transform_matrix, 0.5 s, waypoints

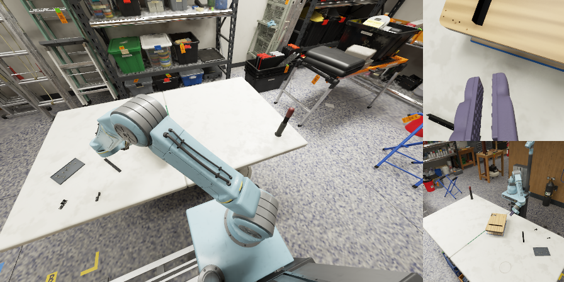R 588 383 200, 68 -24 -69, -47 -87 -16, 10. Base. Camera 11 159 768, 59 -21 -78, -34 -94 0
matrix: 0.562 -0.470 0.681 0.588 -0.438 -0.867 -0.238 0.383 0.702 -0.164 -0.693 0.200; gripper: 0.010
base: 0.000 0.000 0.000

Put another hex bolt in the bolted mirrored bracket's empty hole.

matrix: 0.554 -0.301 0.776 0.603 -0.199 -0.953 -0.227 0.483 0.808 -0.028 -0.588 0.152
